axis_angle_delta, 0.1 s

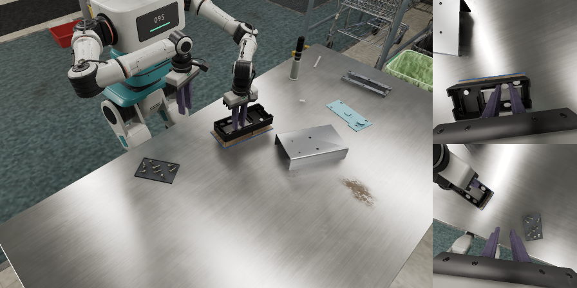R 399 -129 967, 0 0 -100, 16 -99 0, 29. L 515 45 839, -1 0 -100, -30 -96 0, 22. Base. Camera 1119 -791 1745, -46 54 -70, 75 66 1

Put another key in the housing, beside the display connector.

right position: 0.0 0.0 0.0
left position: 0.0 0.0 -0.1; rotation: 0.76 0.64 0.08 0.2; gripper: 1.6
base: 0.0 0.0 0.0
